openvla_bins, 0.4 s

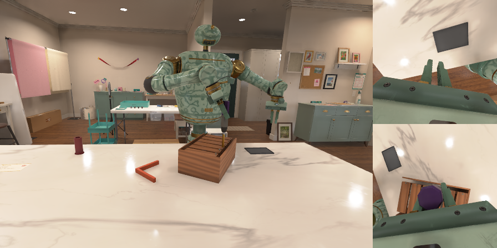R 180 -39 853, 45 88 16, -7 22 -97, 30. L 532 -16 1142, -3 97 23, -93 -11 36, 13. Base. Camera 417, 2 -97 -23

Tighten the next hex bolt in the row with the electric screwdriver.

128 129 128 128 128 128 1 128 128 128 128 128 128 31 128 128 128
